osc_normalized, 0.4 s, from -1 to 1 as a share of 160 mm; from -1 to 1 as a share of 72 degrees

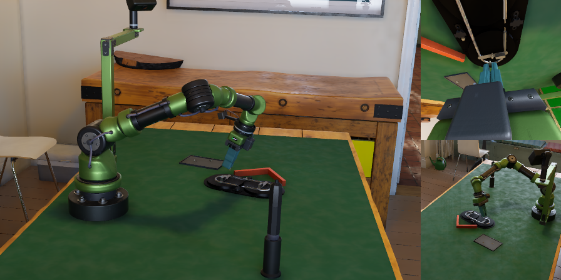R 344 284 829, -34 11 -93, -30 -95 0, 6. Camera 495 -1532 1449, -11 95 -29, 99 12 3

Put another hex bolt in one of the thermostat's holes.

[0.090, -0.360, -0.100, -0.050, -0.175, -0.007, 1.00]
